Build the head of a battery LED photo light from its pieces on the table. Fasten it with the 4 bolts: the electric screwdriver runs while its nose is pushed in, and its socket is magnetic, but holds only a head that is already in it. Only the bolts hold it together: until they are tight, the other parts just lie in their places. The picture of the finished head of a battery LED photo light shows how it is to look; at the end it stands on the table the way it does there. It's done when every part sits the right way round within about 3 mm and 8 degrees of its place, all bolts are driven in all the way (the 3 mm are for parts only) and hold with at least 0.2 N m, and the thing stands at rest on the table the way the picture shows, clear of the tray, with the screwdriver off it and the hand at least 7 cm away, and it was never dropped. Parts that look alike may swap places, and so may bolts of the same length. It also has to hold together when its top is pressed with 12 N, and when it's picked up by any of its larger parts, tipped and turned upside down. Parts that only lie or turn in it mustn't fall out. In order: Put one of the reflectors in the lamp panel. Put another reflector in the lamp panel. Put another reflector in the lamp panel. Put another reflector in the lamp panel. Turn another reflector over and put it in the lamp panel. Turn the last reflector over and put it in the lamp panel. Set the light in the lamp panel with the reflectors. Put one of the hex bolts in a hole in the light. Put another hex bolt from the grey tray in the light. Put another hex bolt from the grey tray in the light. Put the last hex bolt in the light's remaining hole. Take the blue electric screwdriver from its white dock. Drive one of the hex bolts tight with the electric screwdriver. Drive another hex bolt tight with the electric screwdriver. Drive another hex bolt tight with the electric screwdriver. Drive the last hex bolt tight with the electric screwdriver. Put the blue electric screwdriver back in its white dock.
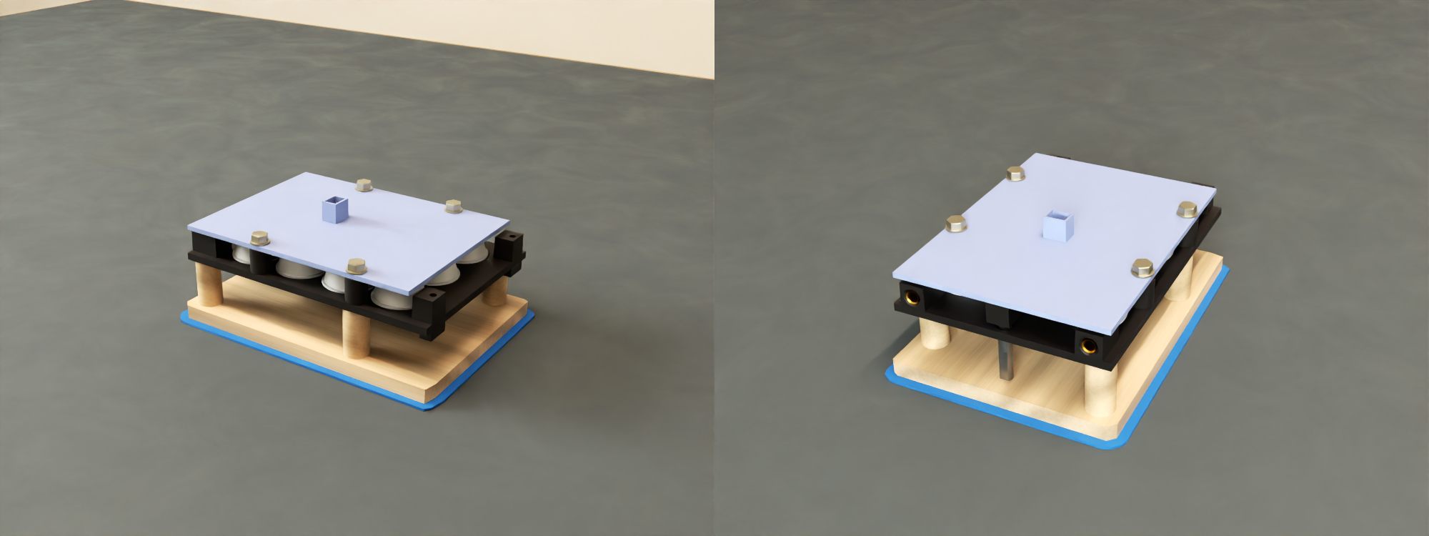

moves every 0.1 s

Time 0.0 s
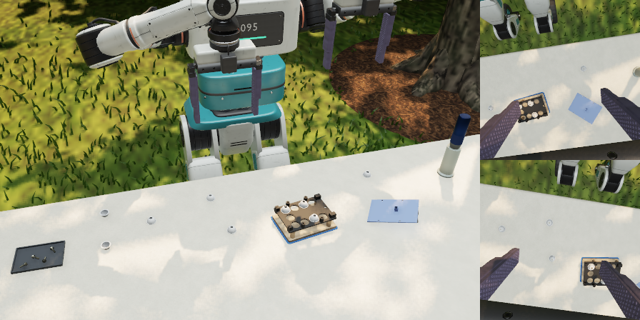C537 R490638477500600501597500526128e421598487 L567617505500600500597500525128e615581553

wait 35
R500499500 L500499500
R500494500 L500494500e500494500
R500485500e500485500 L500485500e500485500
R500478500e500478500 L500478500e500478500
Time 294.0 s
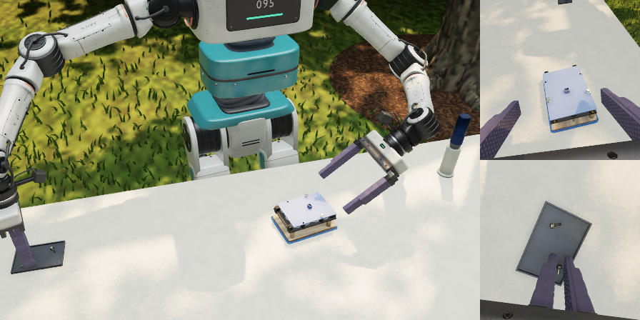C537 R375706424508599489549486414012e381609500 L555683461424561478472500596128e619638550

R500501500
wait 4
R500500500500500500488
hold
hold
hold
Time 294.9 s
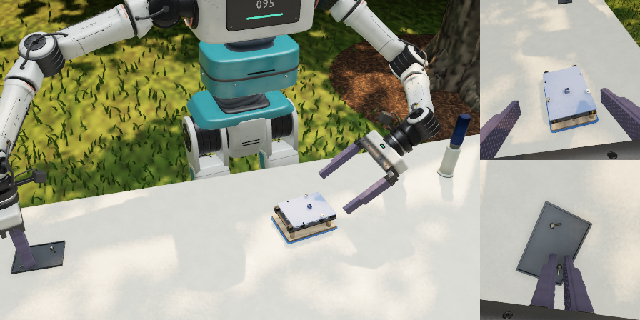C537 R375706424508599489549486414011e381609500 L555683461424561478472500596128e619638550

hold
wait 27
R500496500
R501492500
R504486501500500499500
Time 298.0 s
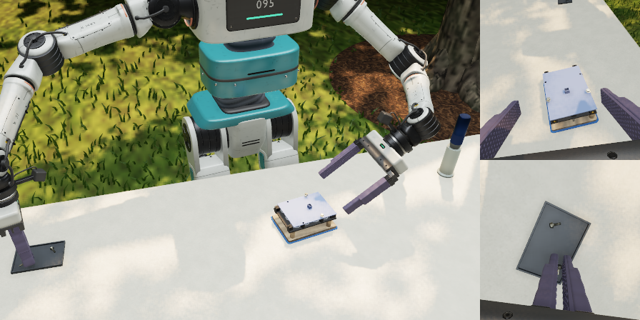C537 R375705424508599488549486414008e381607501 L555683461424561478472500596128e619638550

R510482502501501497500
R522482503501501494500
R535486504502501492500
R546491506503502490500
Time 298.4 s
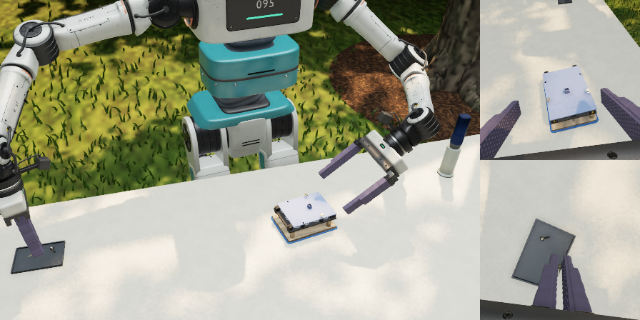C537 R384697425515598490546484413008e379602502 L555683461424561478472500596128e619638550

R553494507503503487500
R556495508503503486500
R557496508503503487500
R557496507504503487500
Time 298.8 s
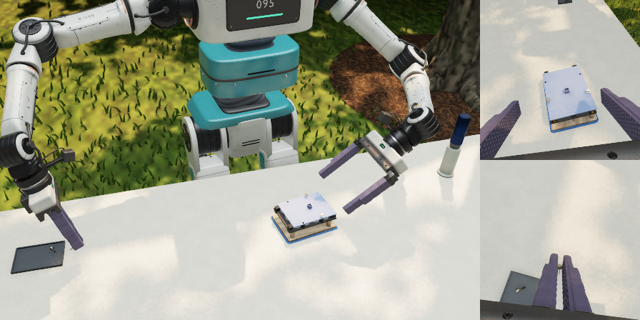C537 R405695428530595493540481410008e379601503 L555683461424561478472500596128e619638550

R556494507504502486500
R556493507504502486500
R556494508504503487500
R556494508504503487500
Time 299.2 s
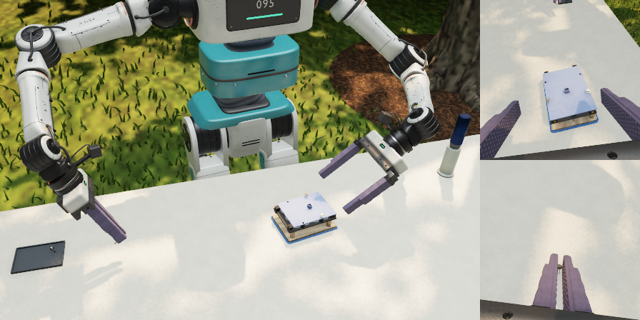C537 R433692432550587497531479407008e380605501 L555683461424561478472500596128e619638550

R556494508504502487500
R556494508504502487500
R556493507505502487500
R555493507505502487500e510518492
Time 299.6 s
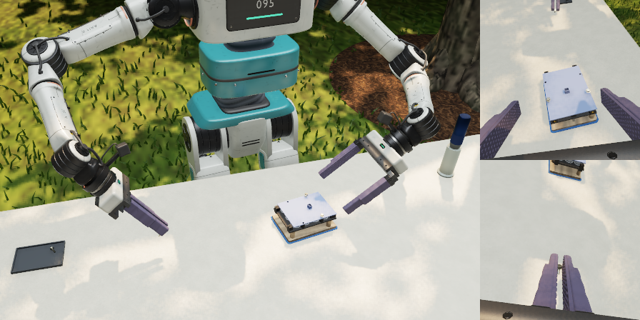C537 R457689436566575501524481405008e383613499 L555683461424561478472500596128e619638550

R555493507505502487500
R554493507505502487500
R554493508505501488500
R555493507505501488500
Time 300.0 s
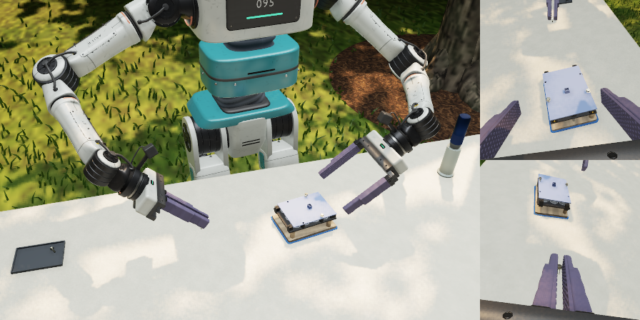C537 R481686439579561505518484403008e389622496 L555683461424561478472500596128e619638550

R555493507506501488500
R554493508506501487500
R554493508505501487500
R554494508506501488500
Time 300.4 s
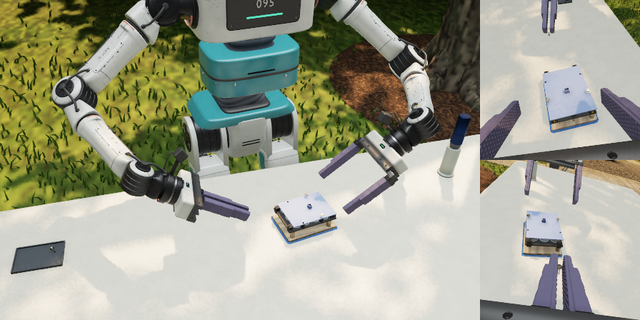C537 R506683443589545509515490402008e399635493 L555683461424561478472500596128e619638550

R553494508506501488500
R552494507506501488500
R549495506506500489500
R541500505505500491500
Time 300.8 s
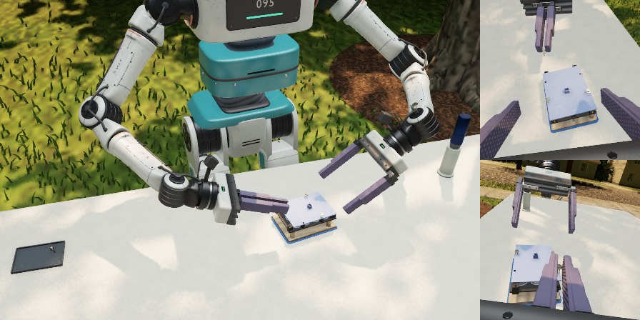C537 R528681446595527513514497401008e413646491 L555683461424561478472500596128e619638550

R531507504503501493500
R518513502502501496500
R508515501
R502513501500500500500
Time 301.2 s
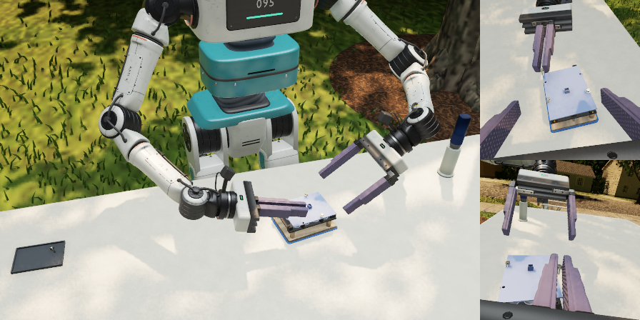C537 R538685447597520513513500401008e423652492 L555683461424561478472500596128e619638550

R500509501
hold
hold
hold
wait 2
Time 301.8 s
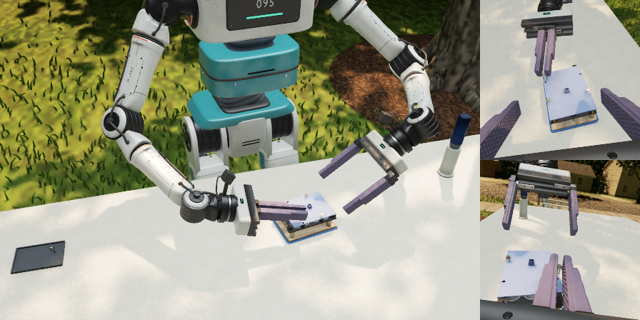C537 R538687447597520513513500401008e424653492 L555683461424561478472500596128e619638550

hold
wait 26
R500501499
R500503499501500501500
R501504500
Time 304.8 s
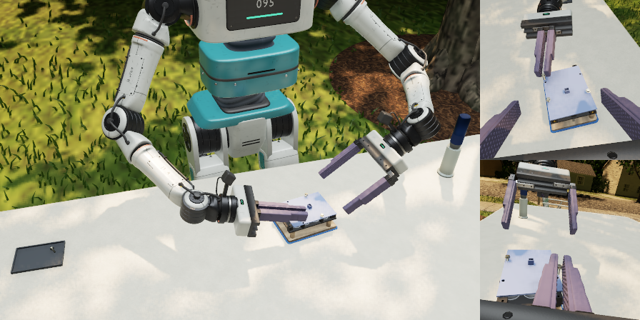C537 R538688447597521513513501401008e424653492 L555683461424561478472500596128e619638550

R501504500501500501500
R500504500
R500503500
R500502500
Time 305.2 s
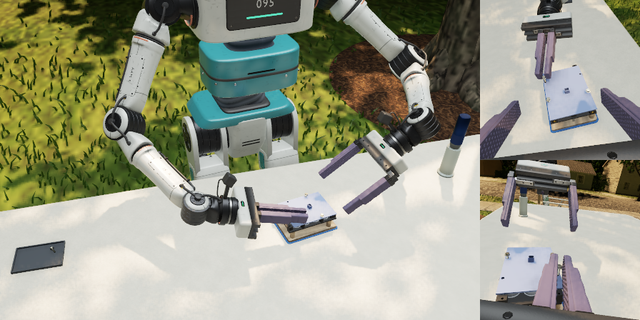C537 R538690447597521513513501401008e425653492 L555683461424561478472500596128e619638550

R500502500
R500503500
R500503500
R500503500
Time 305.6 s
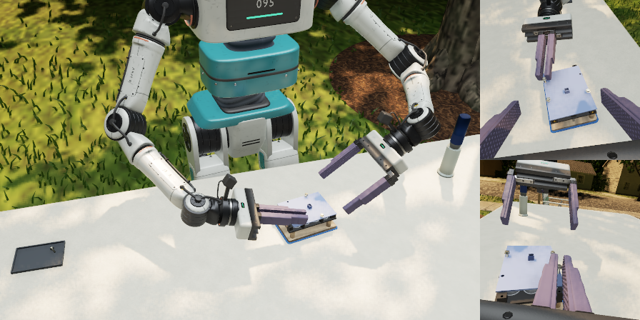C537 R538691447597521513513501401008e425653492 L555683461424561478472500596128e619638550

R500503500
hold
R500501500
hold
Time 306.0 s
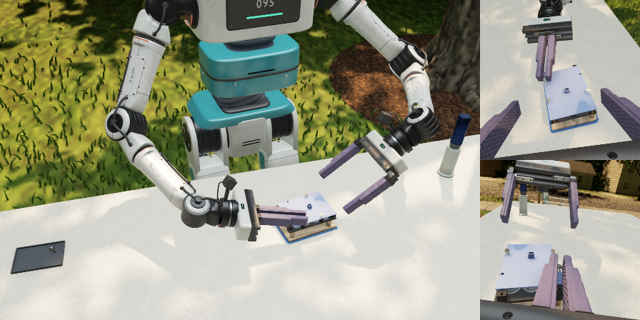C537 R538692447597521513513501401008e426654492 L555683461424561478472500596128e619638550

hold
hold
hold
hold
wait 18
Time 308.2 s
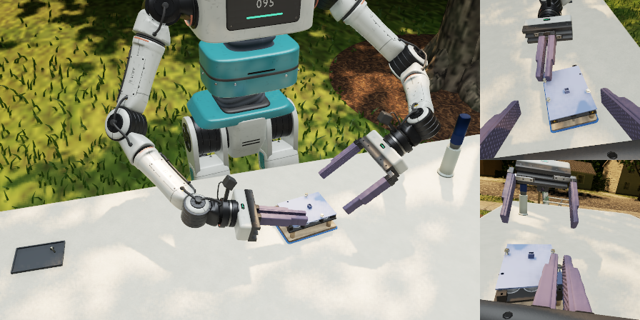C537 R538692447597521513513501401008e426654492 L555683461424561478472500596128e619638550

hold
hold
hold
hold
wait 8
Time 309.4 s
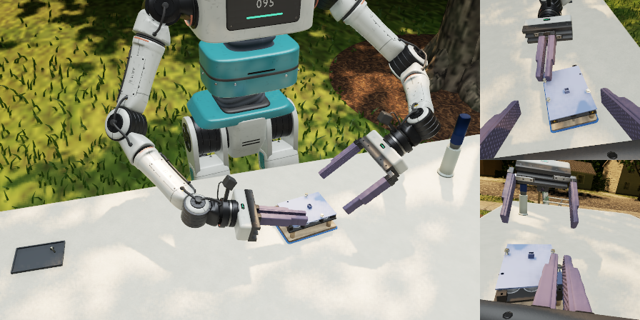C537 R538692447597521513513501401008e426654492 L555683461424561478472500596128e619638550

hold
hold
hold
hold
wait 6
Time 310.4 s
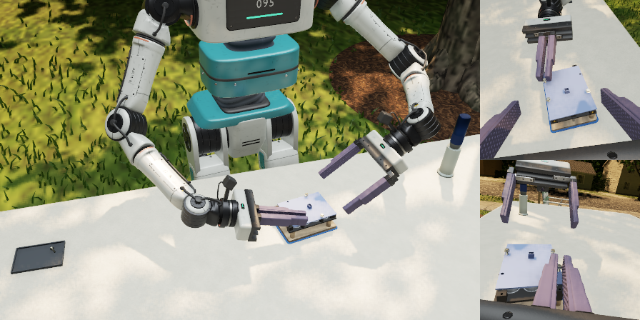C537 R538692447597521513513501401008e426654492 L555683461424561478472500596128e619638550

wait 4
R500500500500500500515
R500500500500500500506
hold
hold
hold
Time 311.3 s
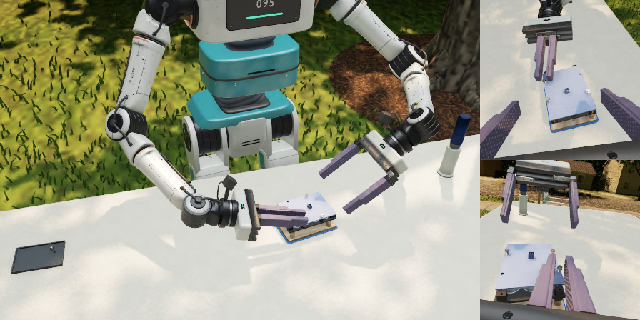C537 R538692447597521513513501401014e426654492 L555683461424561478472500596128e619638550

hold
R500499500
R500496500
R497492500502500501500
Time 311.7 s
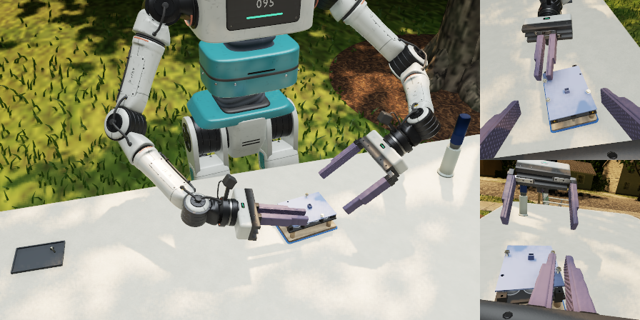C537 R538690447597521513513502401014e425653492 L555683461424561478472500596128e619638550

R493488500505501503500
R485487499511503506516
R473490499519505509500
R461495498527508513500
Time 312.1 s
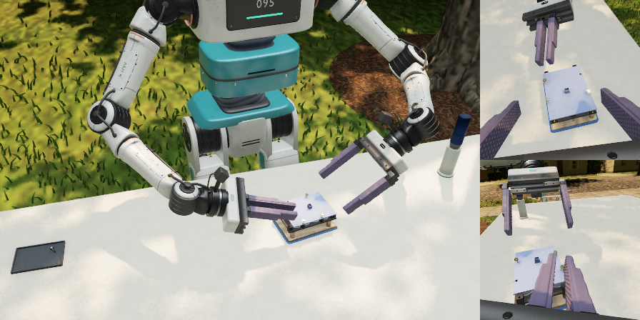C537 R529686447595529513506525403014e416648490 L555683461424561478472500596128e619638550

R451500497534511517500
R446503496537514519500
R444504496538516519500
R444504496537519519500
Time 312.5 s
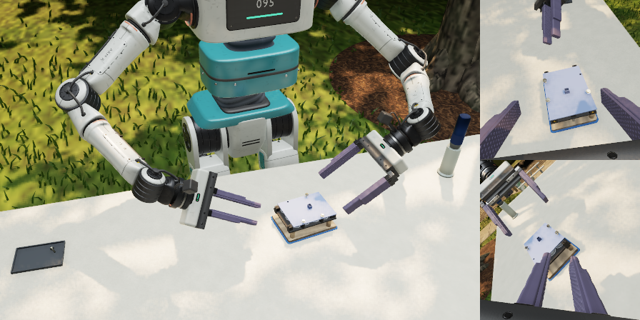C537 R505687445587548514473569433030e401633489 L555683461424561478472500596128e619638550

R444504496535521520500
R444504496534522520500
R444504496533524520500
R444504496531526520500
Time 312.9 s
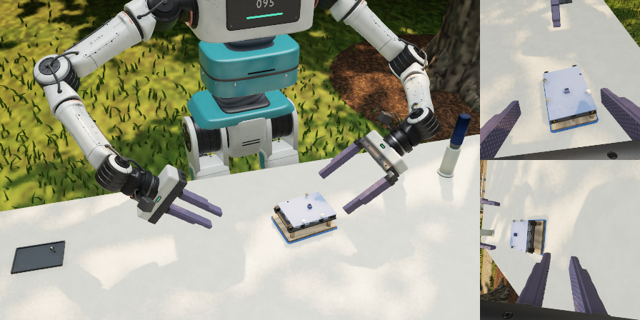C537 R480689443574565515436576488030e391618490 L555683461424561478472500596128e619638550

R444503496530528520500
R444502496528530520500
R443503497526532520500
R442503497524533520500
